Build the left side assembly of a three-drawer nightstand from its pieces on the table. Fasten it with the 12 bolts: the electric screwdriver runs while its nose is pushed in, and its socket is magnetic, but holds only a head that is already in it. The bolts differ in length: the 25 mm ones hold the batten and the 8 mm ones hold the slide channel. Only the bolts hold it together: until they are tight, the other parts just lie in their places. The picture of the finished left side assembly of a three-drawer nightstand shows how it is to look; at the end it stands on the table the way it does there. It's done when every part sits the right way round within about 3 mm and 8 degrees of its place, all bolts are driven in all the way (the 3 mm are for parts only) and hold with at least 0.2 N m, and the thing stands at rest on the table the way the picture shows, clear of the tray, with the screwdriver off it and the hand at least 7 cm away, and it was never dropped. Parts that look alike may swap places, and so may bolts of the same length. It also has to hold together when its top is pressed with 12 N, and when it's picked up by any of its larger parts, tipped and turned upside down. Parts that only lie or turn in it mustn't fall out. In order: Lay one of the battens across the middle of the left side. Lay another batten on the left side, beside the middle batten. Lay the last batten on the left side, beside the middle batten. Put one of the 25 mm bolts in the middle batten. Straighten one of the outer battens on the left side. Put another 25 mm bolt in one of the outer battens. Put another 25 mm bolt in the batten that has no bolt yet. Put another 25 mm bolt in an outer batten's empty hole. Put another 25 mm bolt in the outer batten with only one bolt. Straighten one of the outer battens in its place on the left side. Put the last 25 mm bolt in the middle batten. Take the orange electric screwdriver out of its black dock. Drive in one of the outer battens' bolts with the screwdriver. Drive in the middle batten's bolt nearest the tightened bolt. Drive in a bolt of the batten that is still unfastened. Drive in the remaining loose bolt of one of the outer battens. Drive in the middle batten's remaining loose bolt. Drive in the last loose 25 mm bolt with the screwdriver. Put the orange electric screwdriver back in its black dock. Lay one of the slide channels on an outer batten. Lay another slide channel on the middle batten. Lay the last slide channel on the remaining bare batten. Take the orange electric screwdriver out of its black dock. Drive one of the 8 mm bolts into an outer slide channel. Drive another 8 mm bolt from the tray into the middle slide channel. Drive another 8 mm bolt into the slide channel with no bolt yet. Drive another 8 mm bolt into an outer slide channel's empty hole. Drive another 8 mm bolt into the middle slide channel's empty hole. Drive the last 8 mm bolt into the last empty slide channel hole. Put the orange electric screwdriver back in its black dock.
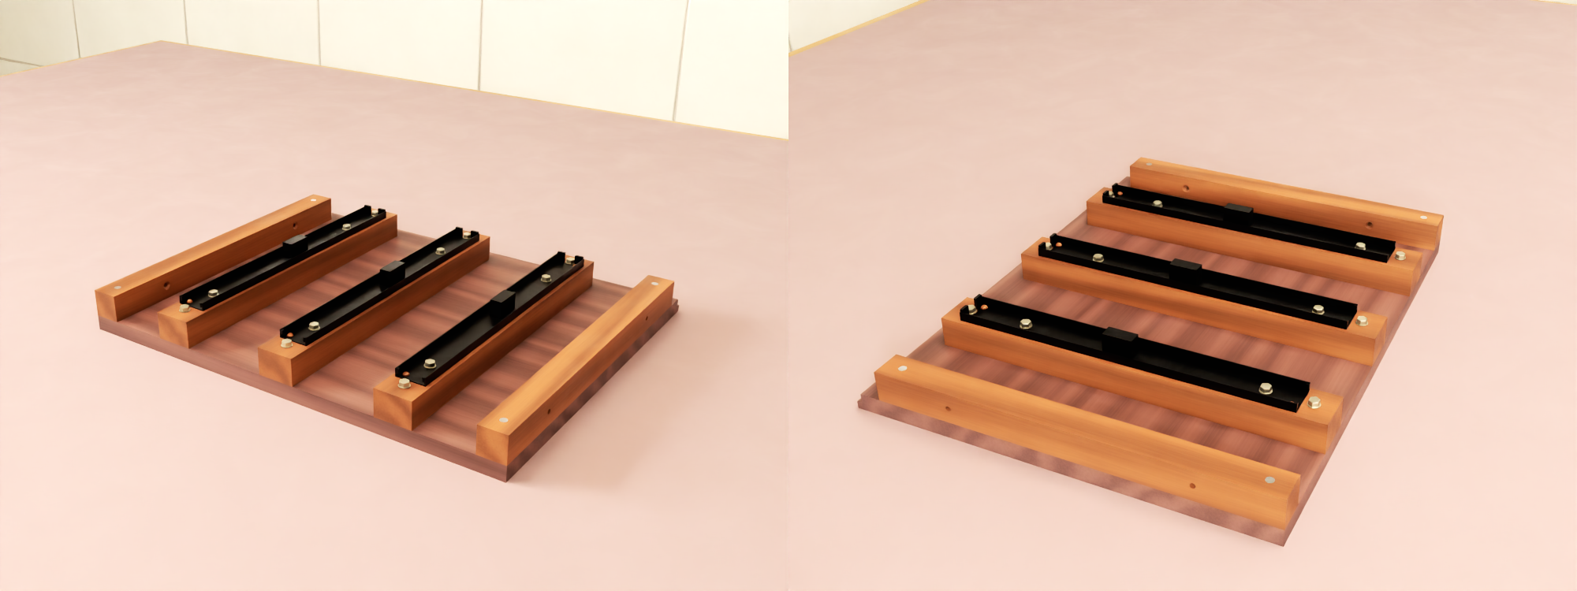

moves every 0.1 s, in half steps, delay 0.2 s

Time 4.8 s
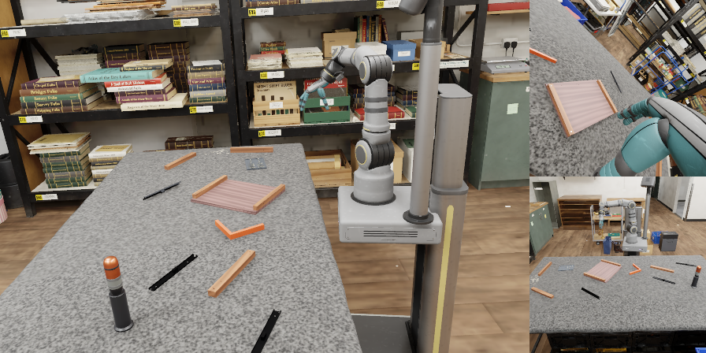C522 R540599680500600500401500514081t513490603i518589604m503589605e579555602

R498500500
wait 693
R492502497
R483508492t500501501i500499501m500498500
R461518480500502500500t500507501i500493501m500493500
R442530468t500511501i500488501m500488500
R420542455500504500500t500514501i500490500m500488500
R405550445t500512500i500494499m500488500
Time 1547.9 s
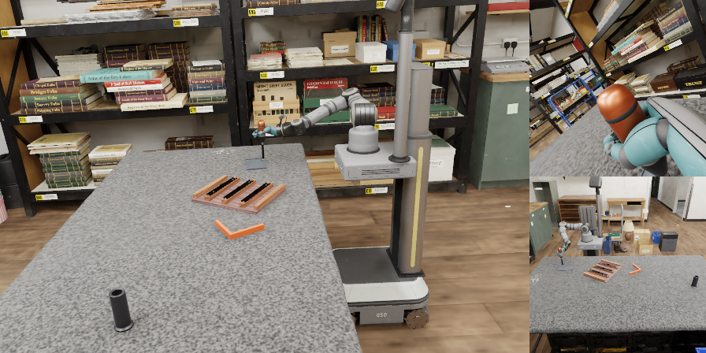C522 R477651778412522458458503591000t513533602i517539604m504534601e599618799

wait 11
R498500498
R498502498
R496504498
R494506499
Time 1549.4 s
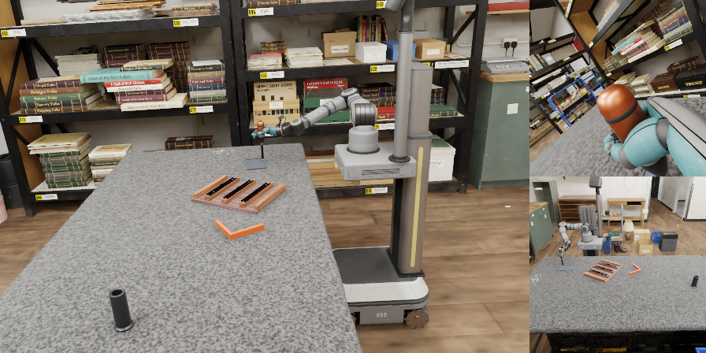C522 R476651778412522458458503591000t513533602i517539604m504534601e598618799

R494506499
hold
R496504500e500514500
hold
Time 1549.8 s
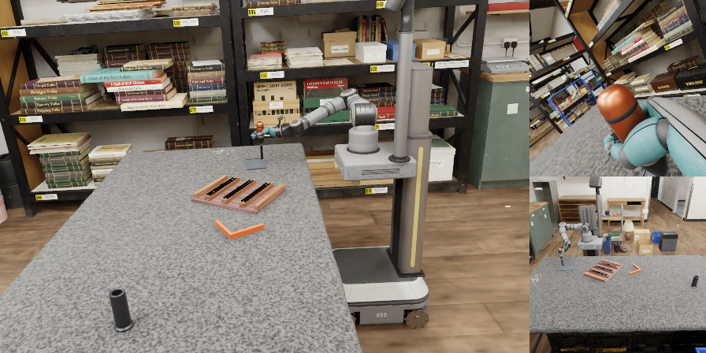C522 R475653778412522458458503591000t513533602i517539604m504534601e597619799

R500498500e500500500
hold
hold
hold
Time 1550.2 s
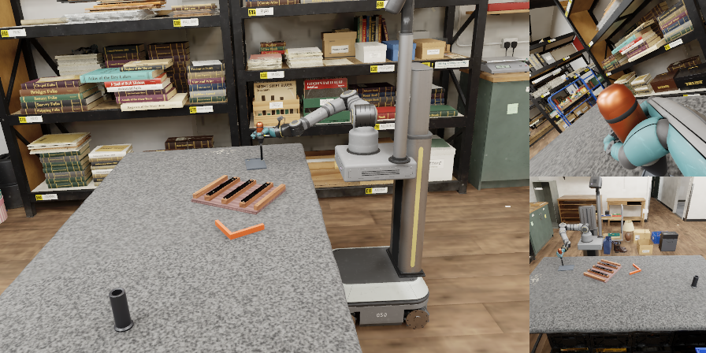C522 R475653778412523458458503591000t513533602i517539604m504534601e597620799

hold
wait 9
R498498502t505518493
R495498507
R493498511
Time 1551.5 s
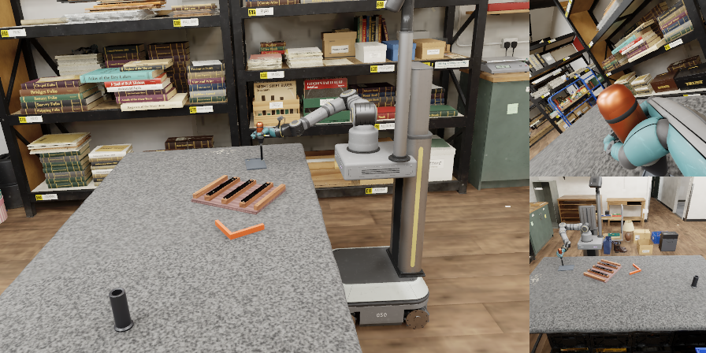C522 R475653778412522458458503591000t513533602i517539604m504534601e597620799

R491498513
R491498513
R489498513
R490498515
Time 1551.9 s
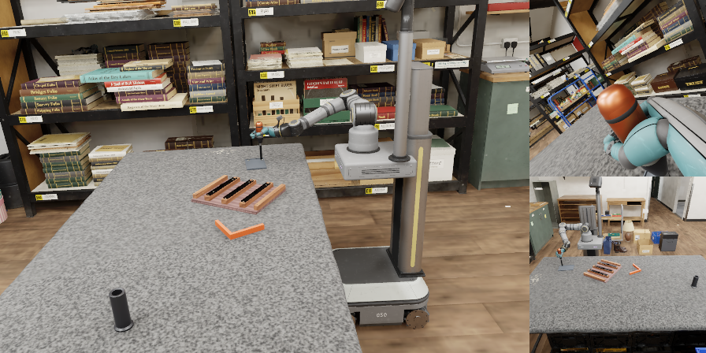C522 R474652779412522458458503591000t513533602i517539604m504534601e596620799

R491498513
R493498511
R497498506500500500500
R498498502
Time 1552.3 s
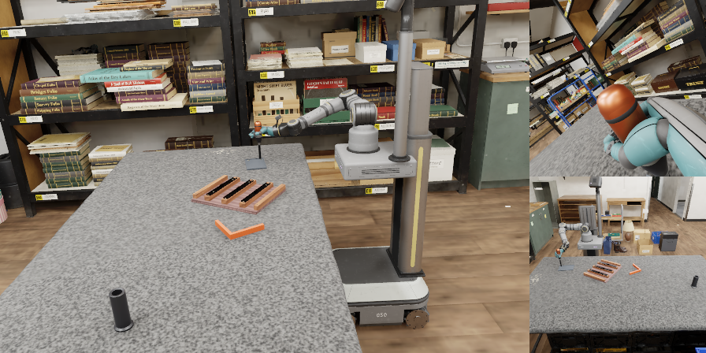C522 R473652781412522458458503591000t513533602i517539604m504534601e596620799

hold
hold
hold
hold
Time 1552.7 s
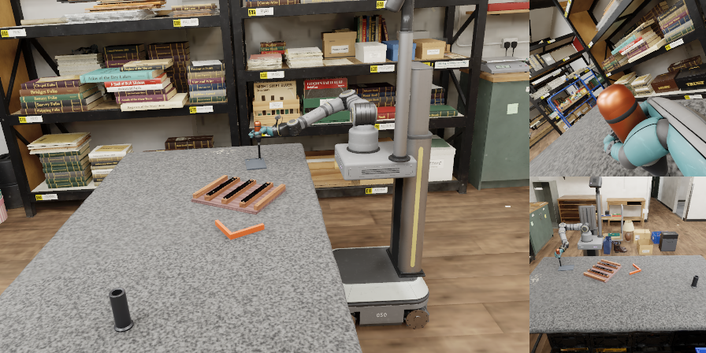C522 R472652782412522458458503591000t513533602i517539604m504534601e596620799

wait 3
R500500500
R500502500
R498504502
R498506502
hold
R500498500t505519492
hold
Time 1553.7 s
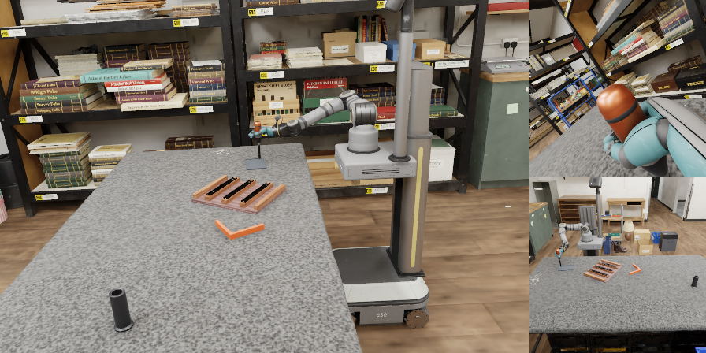C522 R472653782412522458458503591000t513533602i517539604m504534601e596620799

hold
hold
hold
hold
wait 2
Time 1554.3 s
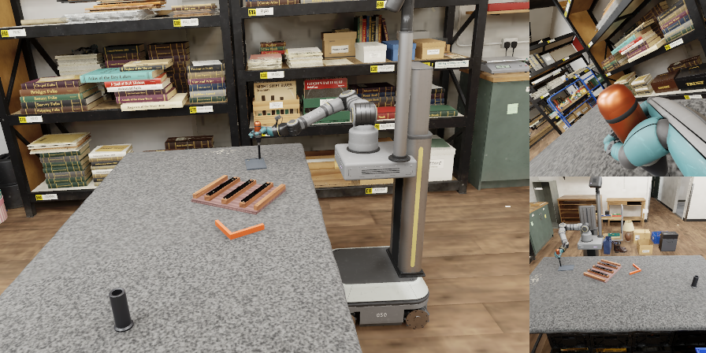C522 R472653782412522458458503591000t513533602i517539604m504534601e596620799

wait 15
Rt506518493
hold
hold
hold
hold
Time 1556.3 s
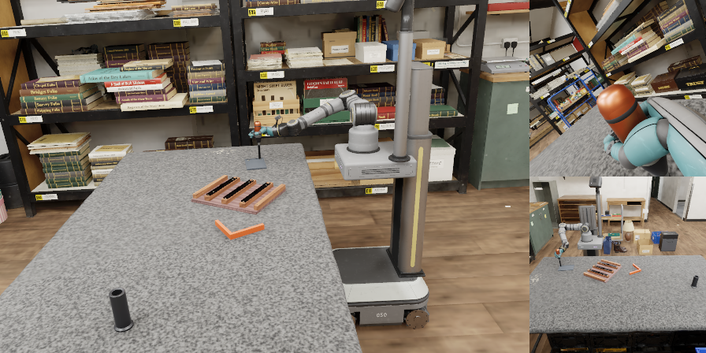C522 R472653782412522458458503591000t513533602i517539604m504534601e596620799

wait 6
R500500500
R500502500500502500500
R498502502500514500500
R498502504500528498500
R497502506500538498500t505519492
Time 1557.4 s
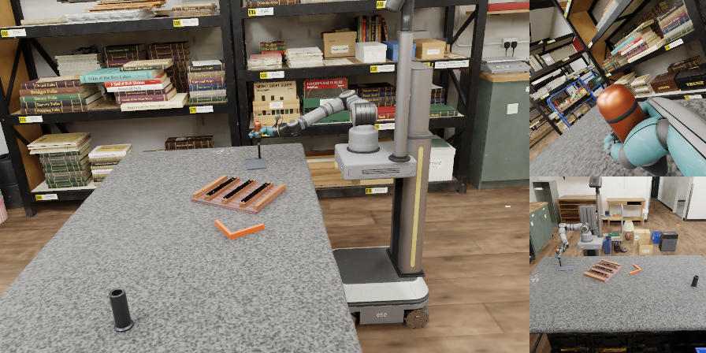C522 R472653782412522459458503591000t513533602i517539604m504534601e596620799

R497502508500544498500
R497502510500548500500
R499500510500550500500
R499500510500550500500
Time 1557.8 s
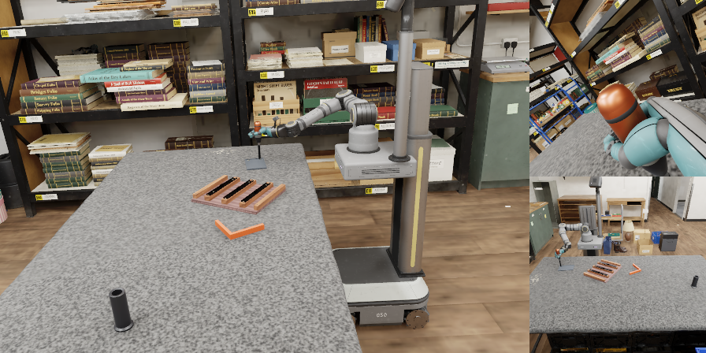C522 R472653784405522476477503597000t513533602i517539604m504534601e591620799

R501500510500548500500
R501500506500536500500
R500500502500520500500
R498500498500496500500
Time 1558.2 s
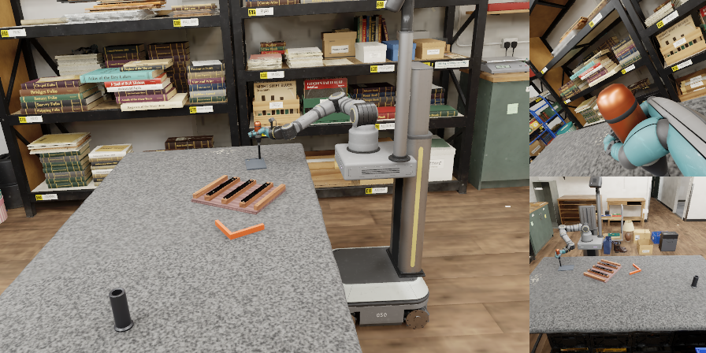C522 R472653786402522501502503600000t513533602i517539604m504534601e582621797

R498500496500476500500
R499500492500462500500
R501500490500454500500
R501500490500450500500
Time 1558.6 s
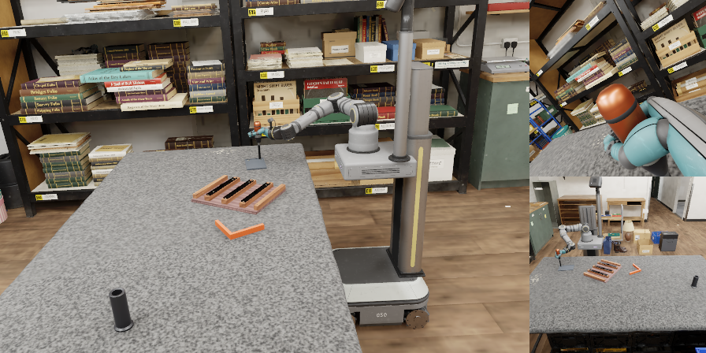C522 R471653786402522500501503600000t513533602i517539604m504534601e581622796

R501500490500450500500
R503500490500450500500i498478486
R503500490500450500500
R505500489500450500500
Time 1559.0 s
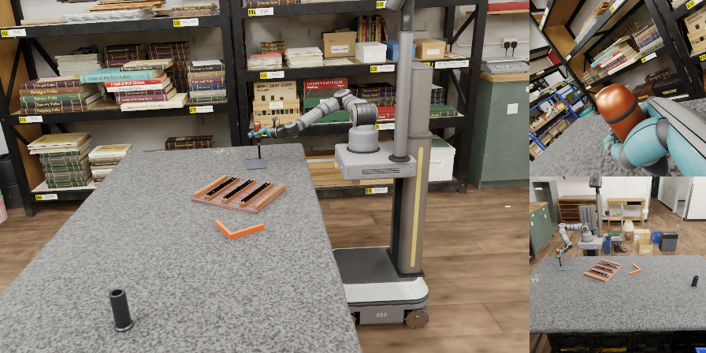C522 R471653784406522475475503597000t513533602i517539604m504534601e589619798

R505500489500450500500
R507500489500448500500
R507500491500448500500
R507500491500448498500
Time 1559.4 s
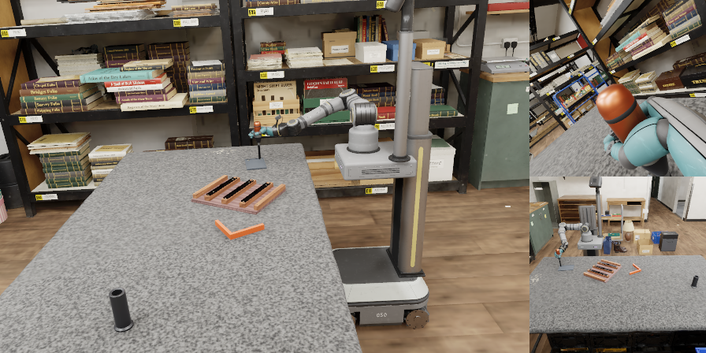C522 R472653781415521451451503587000t513533602i517538604m504534601e596619799

R507500493500450498500
R507500493502450498500
R507500495500450500500
R509500495500450500500
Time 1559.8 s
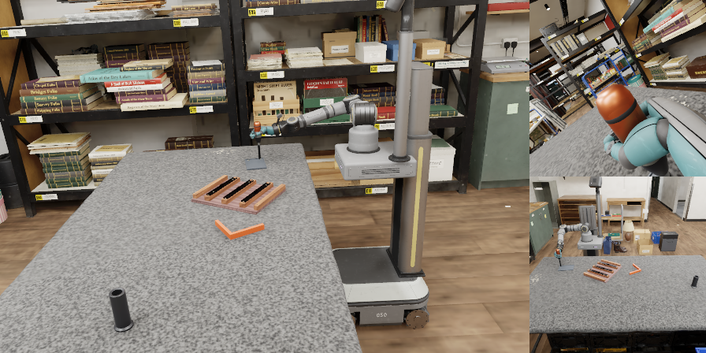C522 R473653779432522430429503570000t513533602i517538604m504534601e600626799

R509500495500452500500
R508500497500464500500
hold
hold
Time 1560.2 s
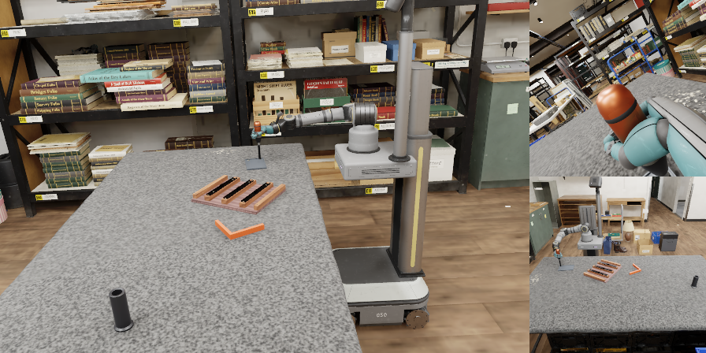C522 R475653778452522415413503550000t513533602i517538604m504534601e599635798

hold
hold
hold
Re501540490
hold
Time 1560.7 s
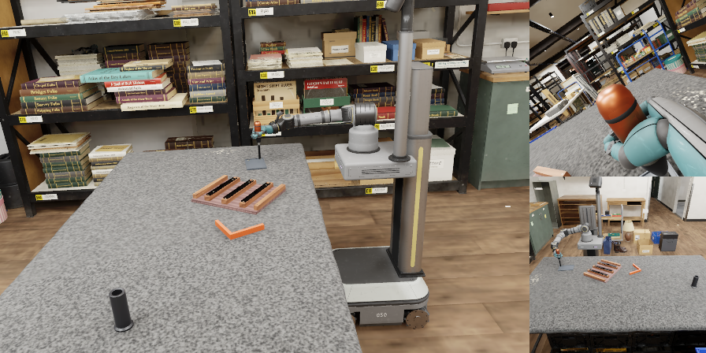C522 R476653778458522412410503544000t513533602i517538604m504534601e597637798

hold
hold
hold
hold
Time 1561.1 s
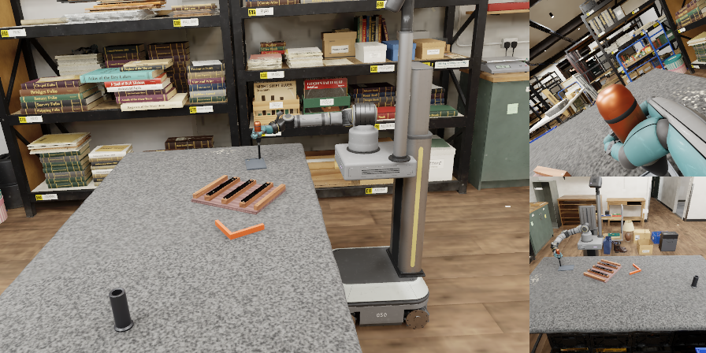C522 R476653777458522412410503544000t513533602i517538604m504534601e597642797

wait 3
Re500496502
Re500492502
R500498500e500488504
hold
